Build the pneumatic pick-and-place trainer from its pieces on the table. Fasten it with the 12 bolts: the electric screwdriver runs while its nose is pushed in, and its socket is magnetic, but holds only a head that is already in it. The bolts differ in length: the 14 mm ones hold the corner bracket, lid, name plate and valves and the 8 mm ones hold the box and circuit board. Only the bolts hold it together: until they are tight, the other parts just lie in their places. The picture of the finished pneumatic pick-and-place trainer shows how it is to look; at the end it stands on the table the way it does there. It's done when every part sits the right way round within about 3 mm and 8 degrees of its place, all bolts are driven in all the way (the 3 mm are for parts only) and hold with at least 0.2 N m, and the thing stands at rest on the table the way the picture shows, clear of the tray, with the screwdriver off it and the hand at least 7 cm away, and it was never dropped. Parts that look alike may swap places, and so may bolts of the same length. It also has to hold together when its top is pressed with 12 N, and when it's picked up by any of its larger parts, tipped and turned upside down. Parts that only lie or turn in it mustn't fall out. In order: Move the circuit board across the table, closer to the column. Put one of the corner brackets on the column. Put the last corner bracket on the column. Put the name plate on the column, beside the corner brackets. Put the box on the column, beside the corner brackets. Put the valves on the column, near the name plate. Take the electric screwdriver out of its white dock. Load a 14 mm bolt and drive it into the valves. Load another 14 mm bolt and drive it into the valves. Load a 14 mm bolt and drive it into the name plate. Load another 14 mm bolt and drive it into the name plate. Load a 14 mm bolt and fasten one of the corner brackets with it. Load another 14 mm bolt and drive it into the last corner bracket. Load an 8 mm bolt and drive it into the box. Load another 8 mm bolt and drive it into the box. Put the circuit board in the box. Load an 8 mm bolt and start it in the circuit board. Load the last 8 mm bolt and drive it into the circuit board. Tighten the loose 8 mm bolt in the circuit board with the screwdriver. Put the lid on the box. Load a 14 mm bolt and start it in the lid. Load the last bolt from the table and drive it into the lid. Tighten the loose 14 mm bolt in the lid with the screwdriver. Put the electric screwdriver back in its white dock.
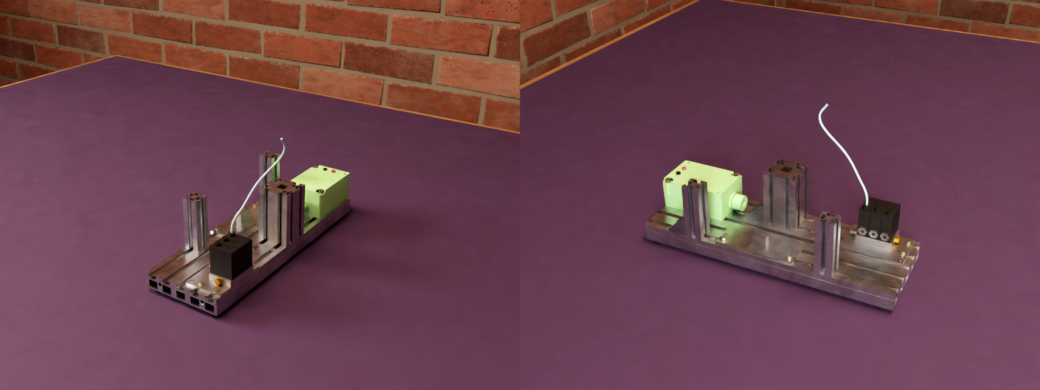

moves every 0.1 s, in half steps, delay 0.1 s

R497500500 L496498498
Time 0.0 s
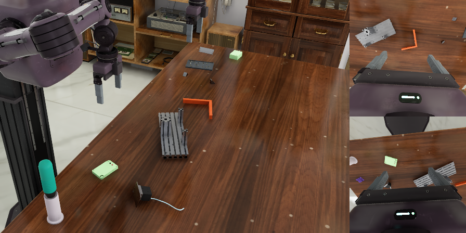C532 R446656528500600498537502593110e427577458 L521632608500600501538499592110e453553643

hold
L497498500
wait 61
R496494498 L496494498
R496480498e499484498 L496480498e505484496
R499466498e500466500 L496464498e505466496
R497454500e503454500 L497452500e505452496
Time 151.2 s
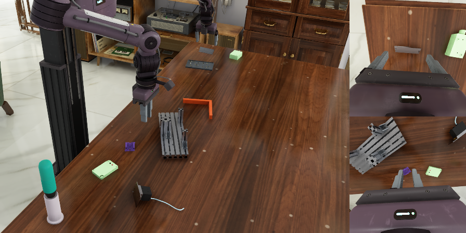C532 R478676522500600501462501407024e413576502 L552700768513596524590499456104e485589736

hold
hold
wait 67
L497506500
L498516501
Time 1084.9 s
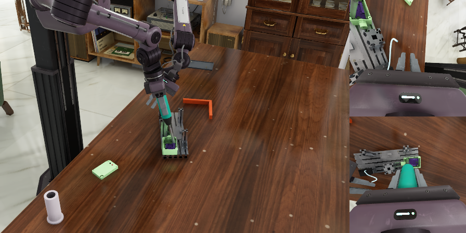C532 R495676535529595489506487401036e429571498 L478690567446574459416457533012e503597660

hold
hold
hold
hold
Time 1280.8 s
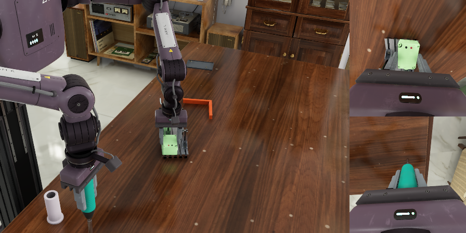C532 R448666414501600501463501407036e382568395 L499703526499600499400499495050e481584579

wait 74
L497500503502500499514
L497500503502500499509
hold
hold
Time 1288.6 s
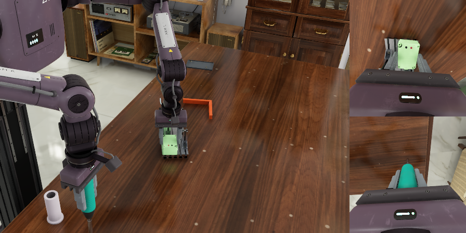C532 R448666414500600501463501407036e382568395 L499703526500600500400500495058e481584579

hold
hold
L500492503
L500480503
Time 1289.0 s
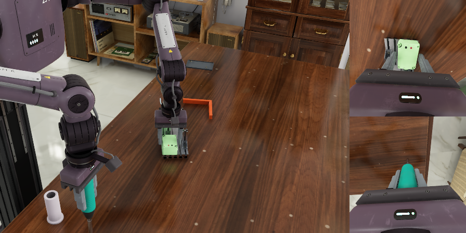C532 R448666414500600501463501407036e382568395 L499703526500600500400500495059e481584579

L498462501
L496442501
L499436508500494500460
L504446523498480501460
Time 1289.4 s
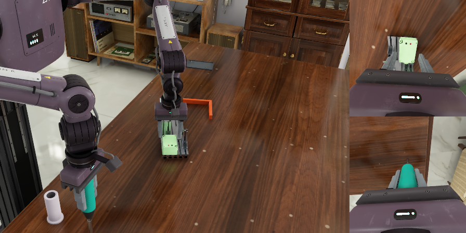C532 R449666414500600501463501407036e382568395 L499694526500600500400500495059e481580582

L508462540498462501460
L517476559500444500500
L519486571500434500460
L518494577500430500469
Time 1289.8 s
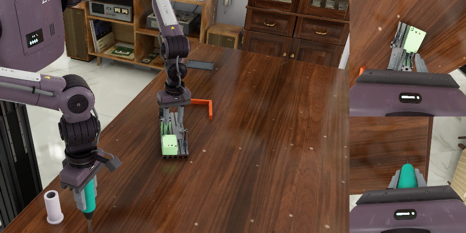C532 R448666414501600501463501407036e382568395 L502686536500600499408499462032e479576592

L518498577500430500500e481504548
L518498574500430500500
L518498574502430499500
L518502574502430499500
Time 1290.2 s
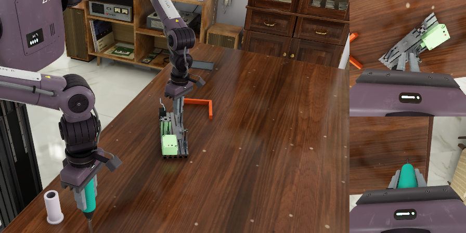C532 R449666414500600501463501407036e382568395 L507686552500600499441499419007e474577605

L520502572500428500500
L521500574500428500500
L520500575500430500500
L518498577499430498500
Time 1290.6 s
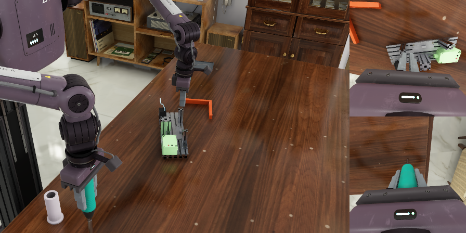C532 R449666414500600501463501407036e382568395 L511686569500600499493499400007e468579615

L518498574502430499500e481502524
Re507500502 L517500572502430499500
L520498570500430500500
L519500571500430500500
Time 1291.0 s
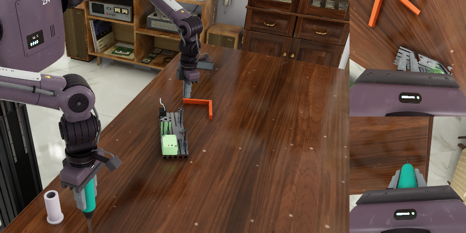C532 R449666414501600501463501407036e382568395 L516686585501600499546499411007e463580622

L517506569500430500500
L519512571500428500500
L519524571500430500500
L520536572502430499500
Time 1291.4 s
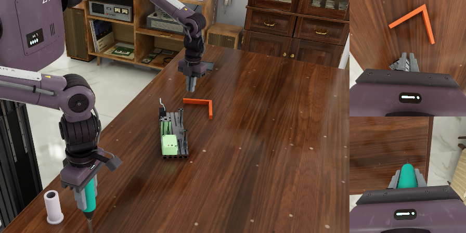C532 R449666414500600501463501407036e383568395 L521689601501600500586499448007e460581624

L519542568502434499500
L515544558500444500500
L509536545499456498500
L505522530502470499500
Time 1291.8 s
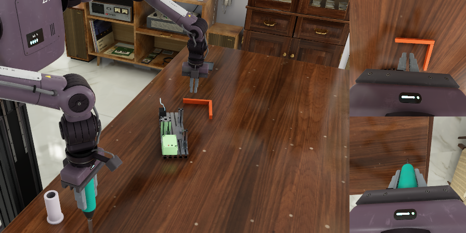C532 R449666414500600501463501407036e383568395 L525699615500600500600500493007e462587622

L500510518502484499500
hold
hold
hold
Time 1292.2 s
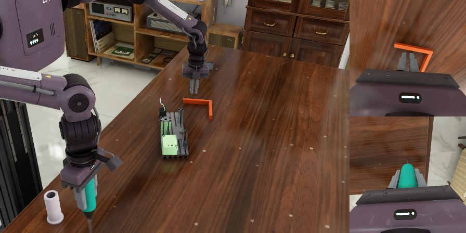C532 R449666414500600501463501407036e382568395 L526701618501600500600499503007e463589621

hold
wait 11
B500501500
B499506500
B498514500
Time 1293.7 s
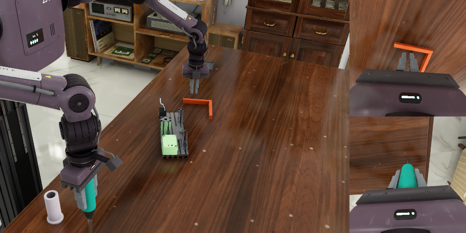C532 R449666414500600501463501407036e383568395 L526701618501600501600499503007e463589621

B497522500
B497530500
B496537500
B495543500
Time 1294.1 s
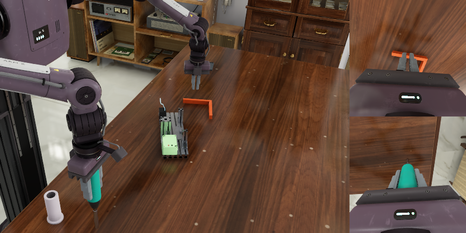C532 R451666425501600501463501407036e385568404 L528701629501600501600499503007e465589630

B494548499
B494552499
B493556500
B493558500
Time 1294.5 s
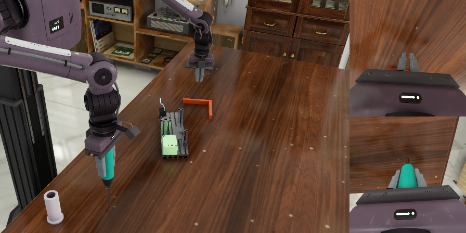C532 R457666446500600501463501407036e390568424 L534701650501600501600499503007e470589650

B493560500
B493560500
B492559500
B493557499
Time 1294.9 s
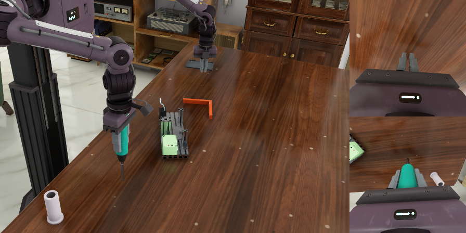C532 R464666472500600501463501407036e397568450 L541701676501600500600499503007e477589676

B493554499
B494550500
B495545500
B495539500
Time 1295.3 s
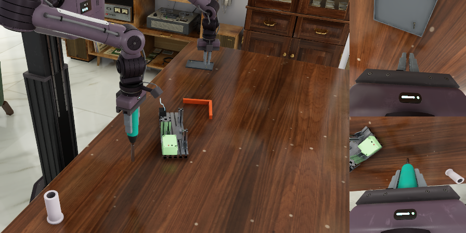C532 R469666495500600501463501407036e402568473 L547701699501600500600499503007e483589699

B496532500
B497526500
B498518500
B499509500
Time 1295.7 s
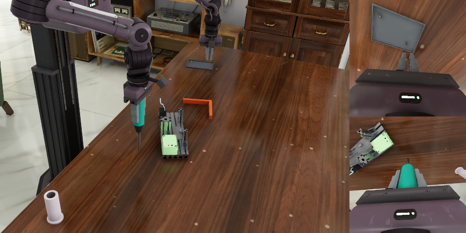C532 R473666508500600501463501407036e406568488 L551701712501600500600499503007e487589714

hold
hold
hold
hold
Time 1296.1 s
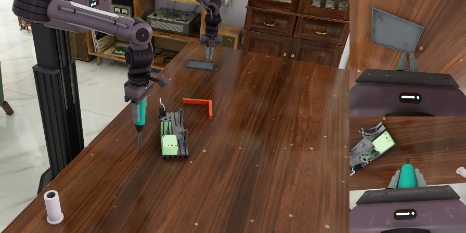C532 R473666509500600501463501407036e407568490 L551701713501600501600499503007e488589716

hold
hold
hold
hold
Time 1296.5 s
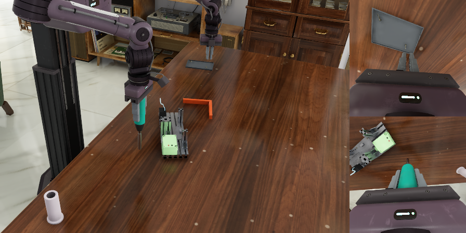C532 R473666510500600501463501407036e407568490 L551701713501600500600499503007e488589716

hold
hold
hold
hold
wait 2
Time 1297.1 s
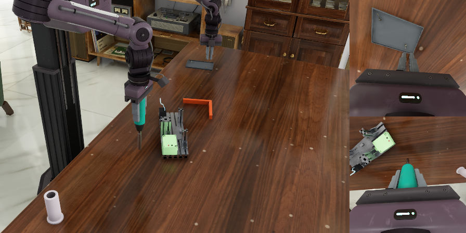C532 R473666509500600501463501407036e407568490 L551701713501600501600499503007e488589716

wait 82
L496504501500498500500
L493512501500496500500
L492524499500494500500
L489532499500492500500
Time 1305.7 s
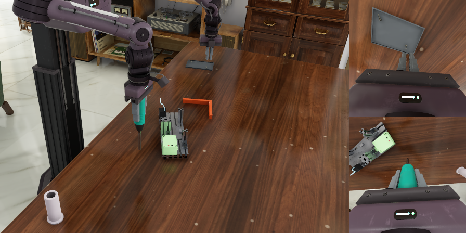C532 R473666509500600501463501407036e407568490 L551702713501600500600499504007e488590716

L489528499500494500500
L493518501500496497500
L496508501
L496500501500498500500
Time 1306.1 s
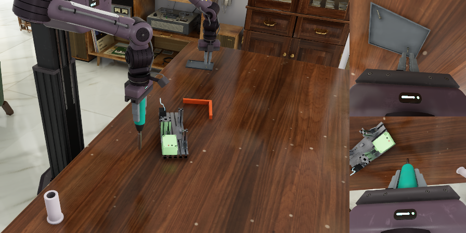C532 R473666509500600501463501407036e407568490 L549709713501600501600499509007e488593715

hold
hold
hold
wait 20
L497498500500502500500
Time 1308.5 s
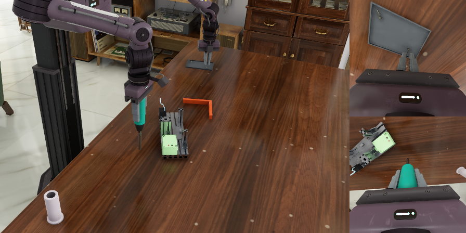C532 R473666509500600501463501407036e407568490 L549709713501600501600499510007e488593715

L499502498500510500500
L497506497500520500500
L496510498500528500500
L496514498500532500500
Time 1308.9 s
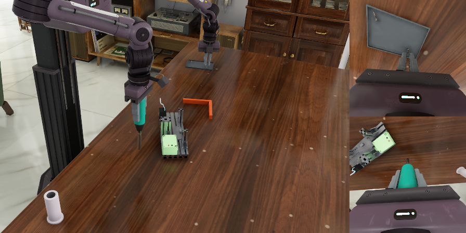C532 R473666509500600501463501407036e407568490 L549710713501600500600499499007e489594714

L496518498500524500500
L494518500500514500500
L497512500
L498504501500500500503
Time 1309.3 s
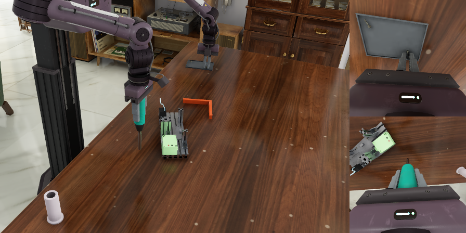C532 R473666509500600501463501407036e407568490 L549714713501600500599499483007e490596712

L497500500500500500503
L496500498502500499503
L497498500502500499497
hold
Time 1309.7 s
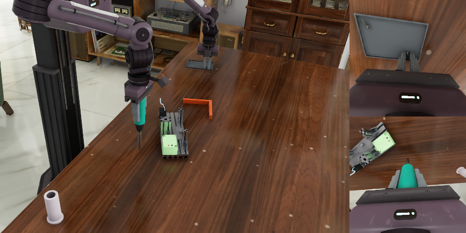C532 R473666509500600501463501407036e407568490 L549715713501600501599499483010e490596711

hold
hold
L497498503
hold
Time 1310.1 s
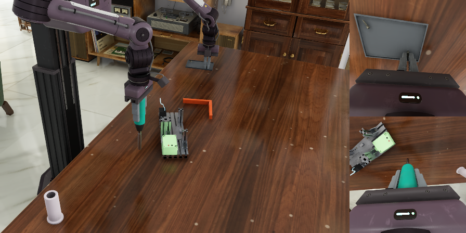C532 R473666509500600501463501407036e407568490 L549715713501600501599499483005e490596711

L498498504
L498498504
hold
hold
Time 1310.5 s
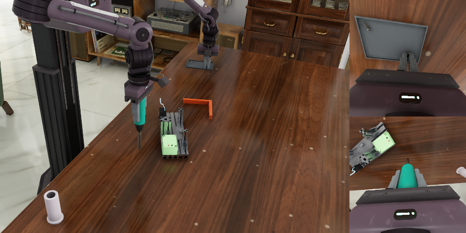C532 R473666509500600501463501407036e407568490 L549715714501600501599499483005e490597711

L497502500
L497504500
hold
L497504500500500500495
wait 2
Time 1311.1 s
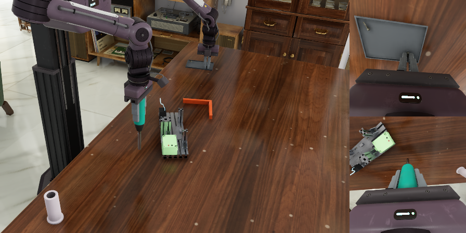C532 R473666509501600501463501407036e407568490 L549715714501600501599499483005e490597711

hold
hold
hold
hold
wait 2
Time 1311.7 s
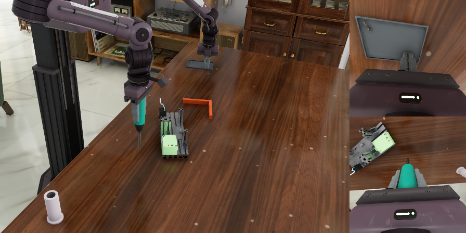C532 R473666509500600501463501407036e407568490 L549715714501600501599499483002e490597711

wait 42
R498488501 L498496501
R498476501 L497484500
R501456510 L492470488494510500500
R502438524 L483464467489524499500
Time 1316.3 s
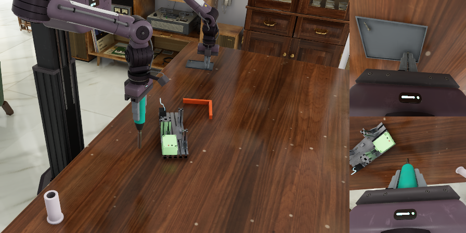C532 R473664509500600501463501407036e406567490 L549714714501600501599499483002e490596712

R507424539e516466510 L473468447479540497500
R513418549500502500500e527448519 L467476428472554495500
R518422558e535444525 L462482419469560492500
R519428568500502500500e539442533 L461486418468562488500
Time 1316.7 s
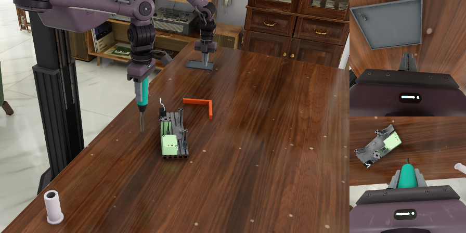C532 R475648517501600501462501407036e408560492 L544708703501599486589493456002e485590719

R524440577500502500500e545436540 L462484416469562485500
R523456585500502500500e553444547 L461482415467560480500
R526472591500502500500 L461482415466560476500
R527486593500502500500 L461482418467558473500
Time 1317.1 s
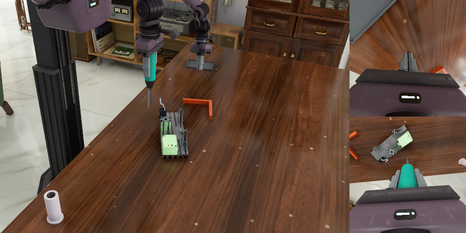C532 R481636534501600501461501408036e417547500 L536704684500593463558469424002e480588724

R528494594502502499500 L462482416467556471500
R527496596502504499500e566492552 L465480416469554466500
R524496595 L464480418469552464500
R521496595500502500500 L462478419466550461500e505504496
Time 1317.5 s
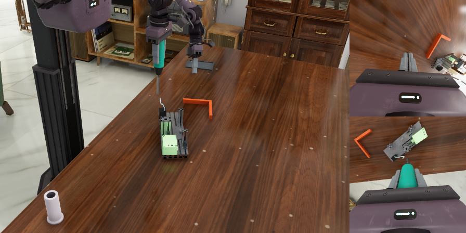C532 R488634556501600501459501409036e432544511 L528701666499581441512442420002e478588726

R524502595502502499500 L462478419466546458500
R527508593502502499500 L461478418467542455500
R527518590500502500500e558510574 L460480416467540452500
R523528585500502500500 L461482418467538449500
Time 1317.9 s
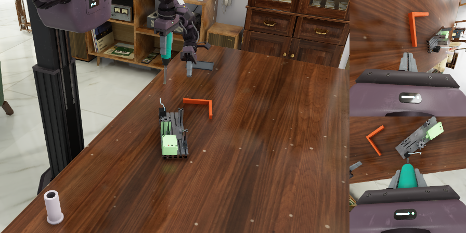C532 R494635577501600501457501410036e445544524 L520696647498564423464428441002e478589726

R518534577502502499500 L459482419467536446500
R515534564502502499500 L459480419467532444500
R511526543 L461478418466528442500
R507516526 L461478418466524442500
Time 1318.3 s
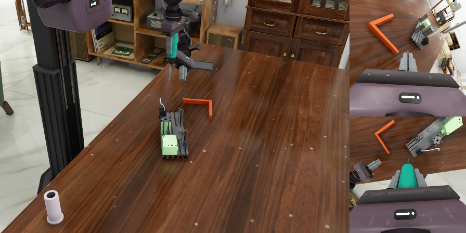C532 R499643595500600501456501410036e455549539 L512693629497544410424441473002e481595722

R503506513 L462478419468520441500e523544459
R498500504 L462478419468516438500
L465480422470512444500
L470482428476508457500
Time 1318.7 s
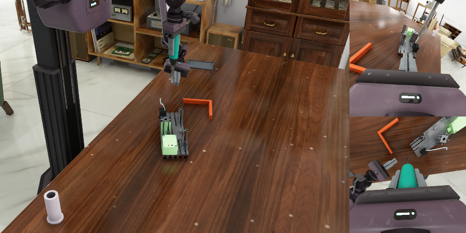C532 R501646599501600501456501410036e457551543 L504688611497522402402479498002e485604714

L479484444485504473500
L490490464495502488500
L497494481
L499496493500500500500
